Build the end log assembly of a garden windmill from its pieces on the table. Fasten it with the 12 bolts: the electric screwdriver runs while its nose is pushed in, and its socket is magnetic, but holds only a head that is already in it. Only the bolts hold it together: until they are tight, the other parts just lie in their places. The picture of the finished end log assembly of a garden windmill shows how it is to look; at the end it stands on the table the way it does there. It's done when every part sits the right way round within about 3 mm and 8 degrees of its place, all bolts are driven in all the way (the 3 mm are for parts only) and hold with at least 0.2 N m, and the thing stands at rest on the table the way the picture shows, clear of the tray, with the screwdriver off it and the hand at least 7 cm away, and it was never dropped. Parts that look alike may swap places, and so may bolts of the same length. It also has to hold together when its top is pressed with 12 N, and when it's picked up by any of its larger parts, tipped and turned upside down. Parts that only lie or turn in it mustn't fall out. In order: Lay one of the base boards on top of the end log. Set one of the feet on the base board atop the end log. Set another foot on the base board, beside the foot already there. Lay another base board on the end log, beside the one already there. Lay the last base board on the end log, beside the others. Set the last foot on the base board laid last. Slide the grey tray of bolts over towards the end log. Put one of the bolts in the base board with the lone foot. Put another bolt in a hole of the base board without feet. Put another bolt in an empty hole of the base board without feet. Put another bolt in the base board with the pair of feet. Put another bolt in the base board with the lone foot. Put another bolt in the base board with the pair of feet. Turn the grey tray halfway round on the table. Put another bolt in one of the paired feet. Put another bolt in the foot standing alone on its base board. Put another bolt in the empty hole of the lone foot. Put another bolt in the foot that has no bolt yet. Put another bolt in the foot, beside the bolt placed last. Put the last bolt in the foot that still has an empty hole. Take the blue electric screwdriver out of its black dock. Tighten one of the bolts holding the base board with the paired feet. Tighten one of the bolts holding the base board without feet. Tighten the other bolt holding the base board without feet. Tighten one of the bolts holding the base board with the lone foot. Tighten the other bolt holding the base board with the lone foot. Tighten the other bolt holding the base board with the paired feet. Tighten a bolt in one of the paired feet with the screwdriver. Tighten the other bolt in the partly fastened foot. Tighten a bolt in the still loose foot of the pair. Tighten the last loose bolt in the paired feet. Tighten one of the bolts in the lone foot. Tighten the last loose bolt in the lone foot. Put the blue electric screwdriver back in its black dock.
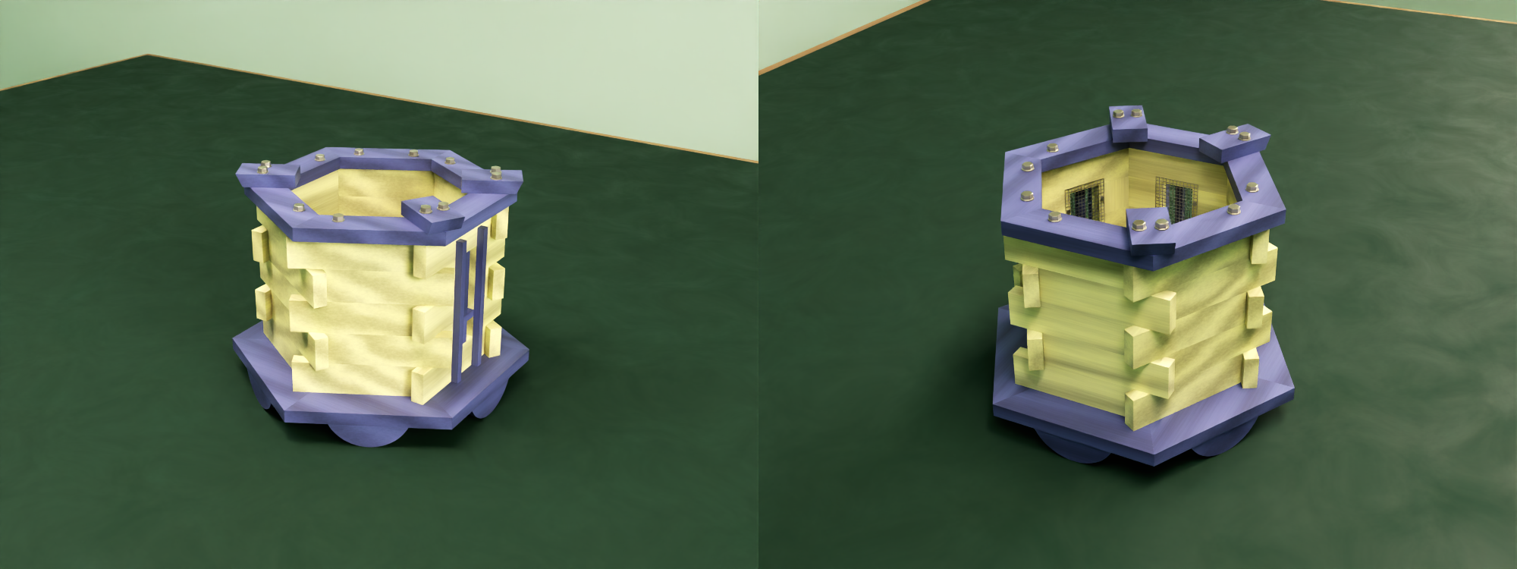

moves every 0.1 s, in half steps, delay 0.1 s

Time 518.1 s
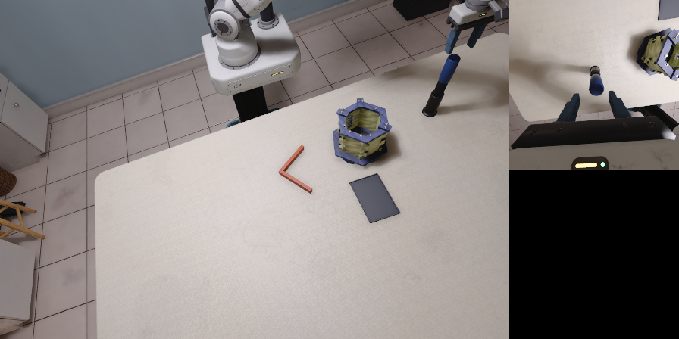C558 R621669435500600498403500477054e532601467

hold
R500500500
hold
R500500500500498500500
hold
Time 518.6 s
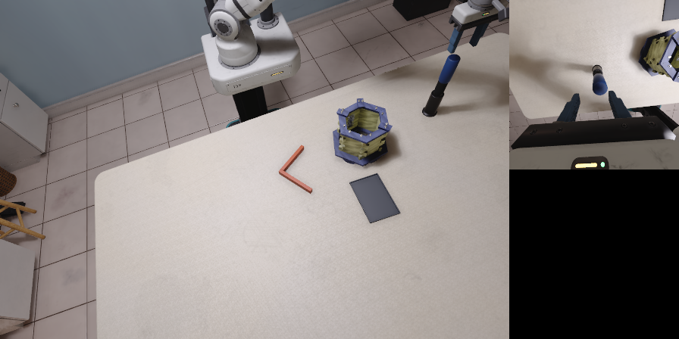C558 R622669435501600498403501476054e532601467

R500500500500500500500
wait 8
R498502499
R495506497
R491516495
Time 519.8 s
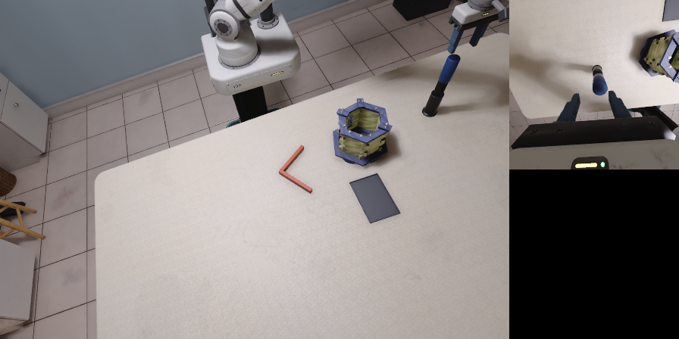C558 R622670435501600498403501476054e532601466

R488526494
R487540495
R488550496
R495558497
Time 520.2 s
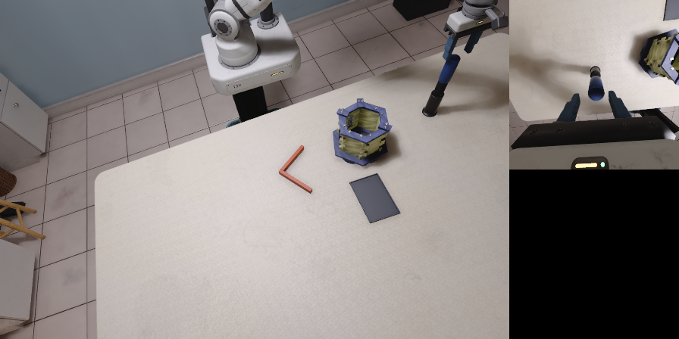C558 R619676434501600498403501476054e531600466

R499560497
R500552500
R499540502
R499524502
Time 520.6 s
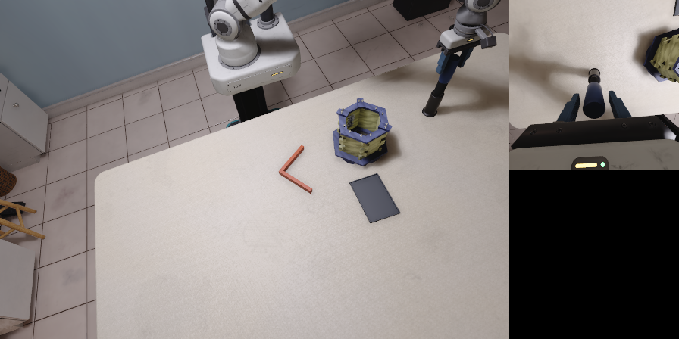C558 R619688434501600499403500476054e533604465

R500514500
R500506500
hold
R500500500500500500466
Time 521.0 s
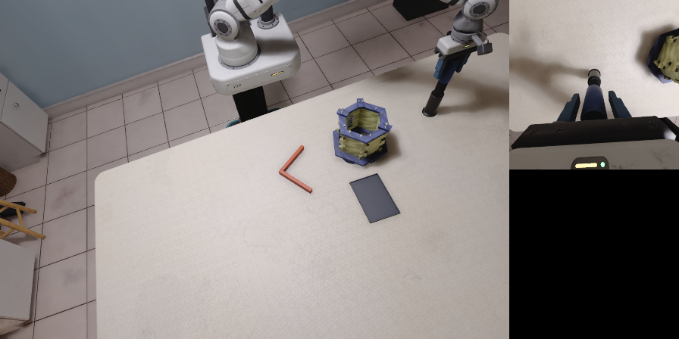C558 R619691434501600498403501476054e534604465

hold
hold
hold
hold
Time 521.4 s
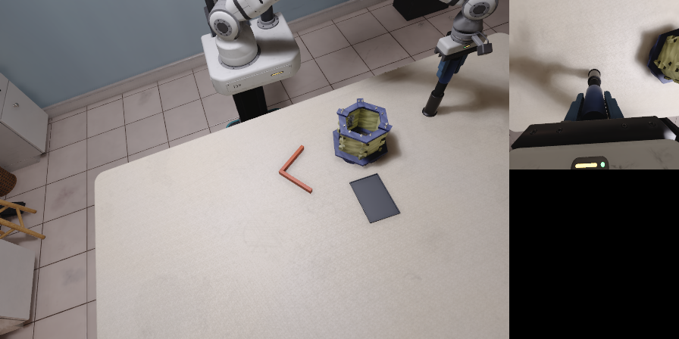C558 R619691434501600498403500476034e534604465

R502498501
hold
hold
hold
hold
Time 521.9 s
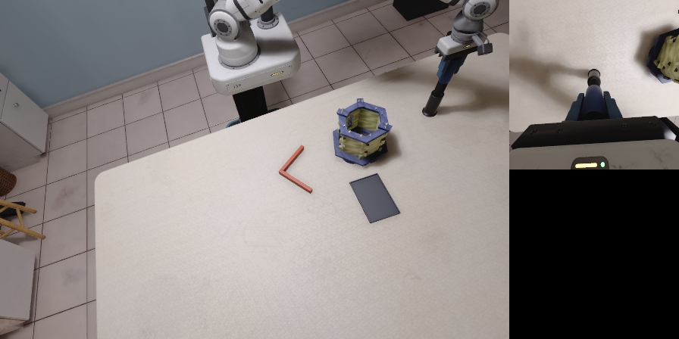C558 R619691434500600498403500476035e534605465

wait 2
R500496500
R500492500
R500486500
R499474502
R499460502
R500444500
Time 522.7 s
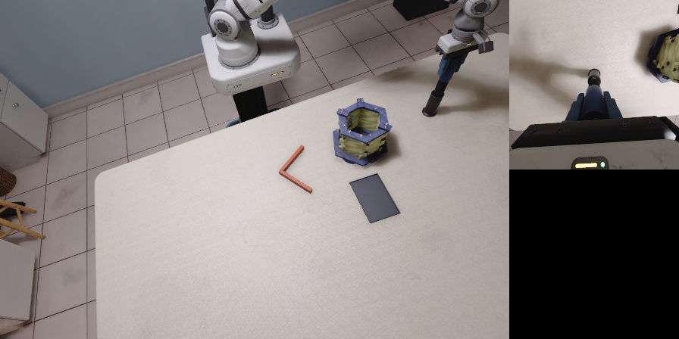C558 R619688434501600499403500476035e533603465

R500432500
R500424500
R499420502
R499426502
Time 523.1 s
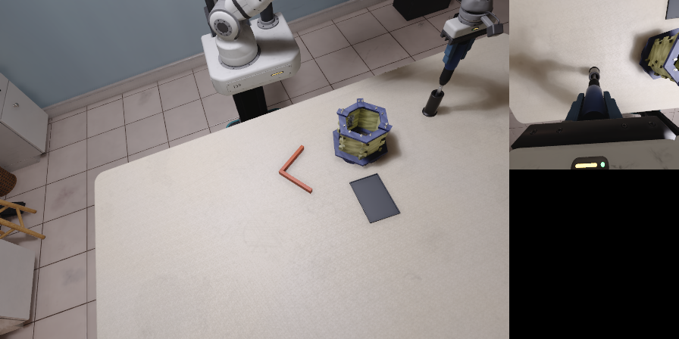C558 R619673434501600498403501476035e530599466

R500438500
R500456500
R500472500
hold
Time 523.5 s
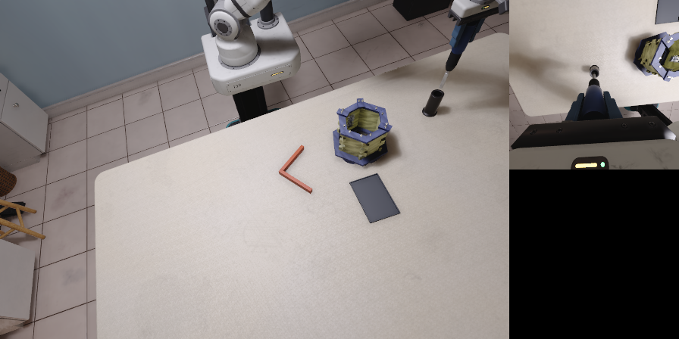C558 R619662434501600499403500476035e529597466

hold
hold
hold
hold
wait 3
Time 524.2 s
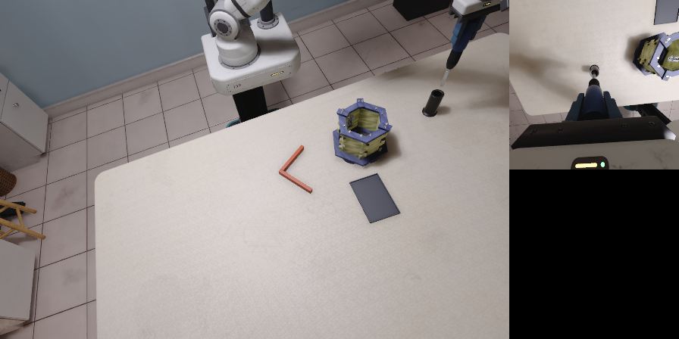C558 R619661434501600498403501476035e529597466

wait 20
R498496499
R492494498
R483492494
R468490488
R453486482
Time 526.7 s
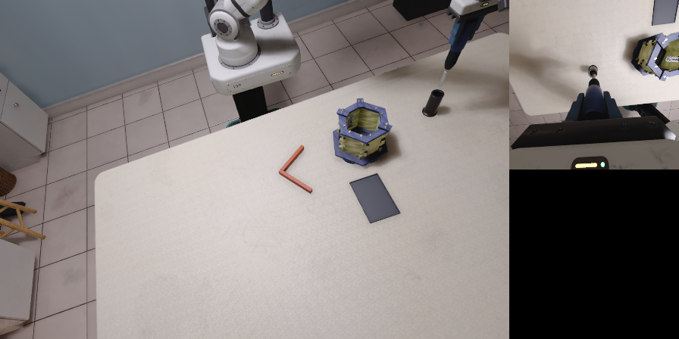C558 R616661432501600498403501476035e527594466

R433480477
R417476469
R410474465
R407474461
